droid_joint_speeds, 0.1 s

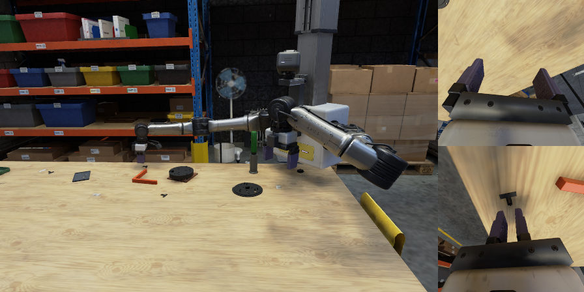R joints 78 47 -62 32 68 -87 12, 629 -631 43, 10 -6 -99, 50 87 0, 18. L joints 93 46 -63 112 104 -116 69, 448 225 251, 0 0 -100, 0 100 0, 94. Torso joints 147. Base. Camera 1110 814 583, -55 -78 -31, -81 58 -3

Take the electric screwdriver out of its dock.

[0.05, -0.05, -0.01, -0.12, -0.02, 0.00, -0.06, 0.81, 0.00, 0.00, 0.00, -0.01, 0.00, 0.00, 0.00, 0.00, 0.000, 0.000, 0.000, 0.00]
